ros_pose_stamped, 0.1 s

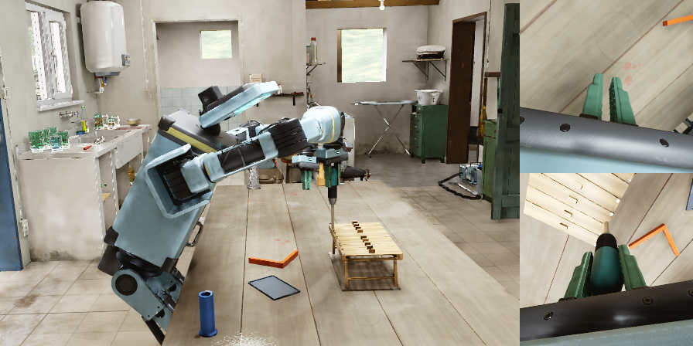R 534 -44 1040, 0 0 -100, -75 -66 0, 31. L 469 254 959, 0 -34 -94, -77 -60 22, 10. Base. Camera 319 -1681 1416, -2 98 -20, 100 1 -3
right_pose: {position: {x: 0.5335, y: -0.0444, z: 1.0404}, orientation: {x: 0.910, y: -0.415, z: 0.002, w: 0.001}}
right_gripper: {position: 0.0311}
left_pose: {position: {x: 0.4692, y: 0.2537, z: 0.9588}, orientation: {x: 0.893, y: -0.416, z: 0.073, w: 0.157}}
left_gripper: {position: 0.0102}
base: {forward: 0.0000, left: 0.0000, turn_left: 0.000}

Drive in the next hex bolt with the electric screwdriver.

right_pose: {position: {x: 0.5339, y: -0.0452, z: 1.0354}, orientation: {x: 0.910, y: -0.415, z: 0.003, w: 0.001}}
right_gripper: {position: 0.0000}
left_pose: {position: {x: 0.4696, y: 0.2537, z: 0.9590}, orientation: {x: 0.893, y: -0.415, z: 0.073, w: 0.157}}
